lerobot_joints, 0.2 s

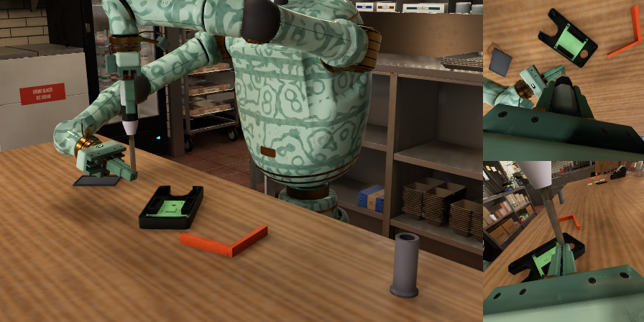R joints 78 19 -82 49 -55 85 -125, 576 -9 857, -25 93 -28, 97 26 0, 2. L joints 117 4 -95 64 142 -114 73, 571 2 1017, 1 0 -100, 41 91 0, 33. Torso joints 242. Base. Camera 1209 1150 1266, -61 -74 -28, -76 64 -2
{"right_j1.pos": 78.0, "right_j2.pos": 19.4, "right_j3.pos": -81.9, "right_j4.pos": 49.2, "right_j5.pos": -54.8, "right_j6.pos": 84.8, "right_j7.pos": -125.0, "right_grip.pos": 1, "left_j1.pos": 117.3, "left_j2.pos": 4.4, "left_j3.pos": -94.6, "left_j4.pos": 64.2, "left_j5.pos": 142.4, "left_j6.pos": -113.8, "left_j7.pos": 72.8, "left_grip.pos": 30, "t1.pos": 242.2, "forward.pos": 0.0, "left.pos": 0.0, "turn_left.pos": 0.0}

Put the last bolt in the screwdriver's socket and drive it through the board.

{"right_j1.pos": 78.0, "right_j2.pos": 19.5, "right_j3.pos": -81.8, "right_j4.pos": 49.3, "right_j5.pos": -54.8, "right_j6.pos": 84.8, "right_j7.pos": -125.0, "right_grip.pos": 0, "left_j1.pos": 115.4, "left_j2.pos": 4.5, "left_j3.pos": -91.4, "left_j4.pos": 64.1, "left_j5.pos": 141.0, "left_j6.pos": -116.5, "left_j7.pos": 61.7, "left_grip.pos": 21, "t1.pos": 242.3, "forward.pos": 0.0, "left.pos": 0.0, "turn_left.pos": 0.0}
